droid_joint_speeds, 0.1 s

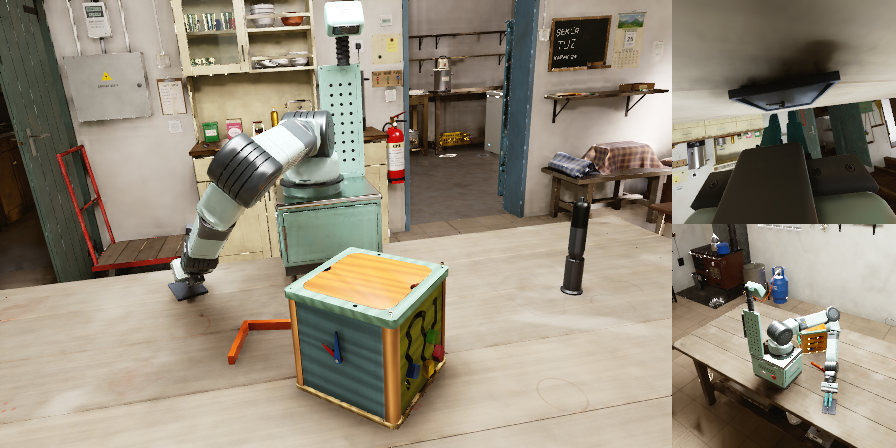R joints 19 86 -43 126 -40 5 -20, -35 -380 33, -77 -32 -55, 39 -92 -1, 13. Camera 1130 -139 536, -94 14 -33, 16 98 -6

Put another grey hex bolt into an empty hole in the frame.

[-0.01, 0.04, 0.04, -0.04, 0.03, 0.03, 0.02, 0.86]
